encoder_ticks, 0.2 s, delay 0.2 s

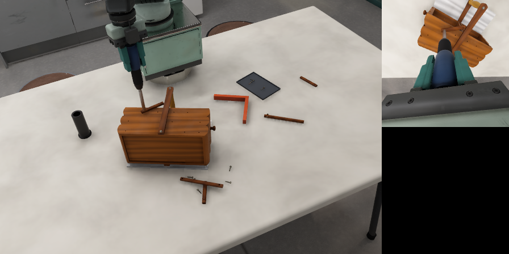R joints 22 11 -4 119 6 44 -40, 372 -196 335, 14 0 -99, -16 99 -3, 34. Camera 1240 -337 920, -67 22 -70, 39 92 -8
2296,2170,1999,3398,2112,2545,1598,34

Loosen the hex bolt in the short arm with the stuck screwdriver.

2293,2169,1999,3399,2108,2543,1604,0
